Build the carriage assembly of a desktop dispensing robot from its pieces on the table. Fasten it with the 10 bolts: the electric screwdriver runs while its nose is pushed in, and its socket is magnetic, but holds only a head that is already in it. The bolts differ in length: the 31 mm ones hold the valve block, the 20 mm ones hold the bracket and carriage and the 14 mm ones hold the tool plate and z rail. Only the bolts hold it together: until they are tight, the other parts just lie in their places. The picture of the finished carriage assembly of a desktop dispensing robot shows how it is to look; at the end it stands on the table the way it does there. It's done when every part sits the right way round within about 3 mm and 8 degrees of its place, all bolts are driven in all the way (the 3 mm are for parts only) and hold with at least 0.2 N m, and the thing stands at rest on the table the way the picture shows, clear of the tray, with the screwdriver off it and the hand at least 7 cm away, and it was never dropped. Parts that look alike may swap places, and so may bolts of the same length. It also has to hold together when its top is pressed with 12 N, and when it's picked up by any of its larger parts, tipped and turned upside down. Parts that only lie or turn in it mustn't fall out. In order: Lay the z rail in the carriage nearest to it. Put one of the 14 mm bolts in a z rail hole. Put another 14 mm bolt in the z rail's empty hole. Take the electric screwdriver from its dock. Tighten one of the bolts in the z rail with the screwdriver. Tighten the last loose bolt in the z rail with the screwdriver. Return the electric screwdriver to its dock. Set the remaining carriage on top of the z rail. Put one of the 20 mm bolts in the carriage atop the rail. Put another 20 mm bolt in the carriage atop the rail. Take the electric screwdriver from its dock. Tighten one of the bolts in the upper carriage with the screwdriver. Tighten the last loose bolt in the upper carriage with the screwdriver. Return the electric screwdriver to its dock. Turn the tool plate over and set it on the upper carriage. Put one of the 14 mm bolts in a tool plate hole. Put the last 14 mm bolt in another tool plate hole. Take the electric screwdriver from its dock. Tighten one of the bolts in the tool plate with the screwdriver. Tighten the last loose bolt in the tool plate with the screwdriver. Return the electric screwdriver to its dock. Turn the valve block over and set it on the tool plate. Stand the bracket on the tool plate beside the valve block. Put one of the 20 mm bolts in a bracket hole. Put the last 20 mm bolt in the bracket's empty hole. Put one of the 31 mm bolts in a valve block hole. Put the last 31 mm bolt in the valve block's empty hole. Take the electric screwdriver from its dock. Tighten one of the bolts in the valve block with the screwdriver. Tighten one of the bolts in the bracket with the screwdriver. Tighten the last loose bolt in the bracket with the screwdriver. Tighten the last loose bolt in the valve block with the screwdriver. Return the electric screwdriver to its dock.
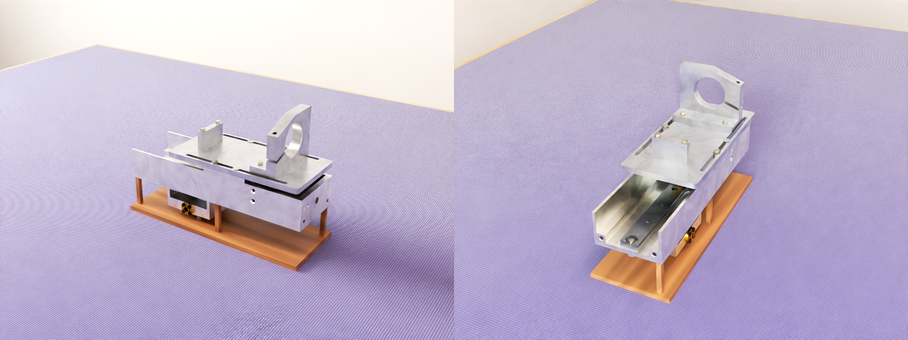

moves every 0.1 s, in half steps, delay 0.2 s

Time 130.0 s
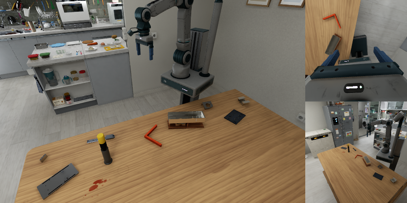C536 R489588490500600500434500575110e551516550

R511500489
R505500495
hold
hold
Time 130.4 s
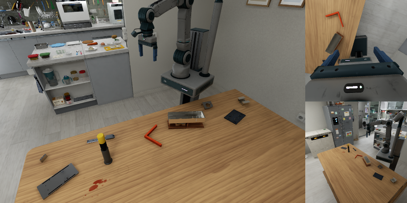C536 R493588486500600500429500571110e552516549

hold
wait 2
B500500500
hold
hold
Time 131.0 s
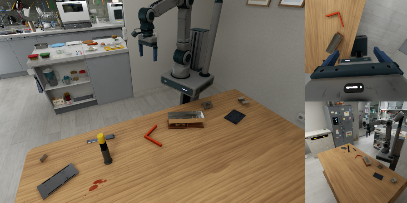C536 R493588486500600500430500571110e552516549

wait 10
R498492499
R495482497
R482494486499502502500
R466518472498504507500
R451548457498506509500
R443566451497508511460
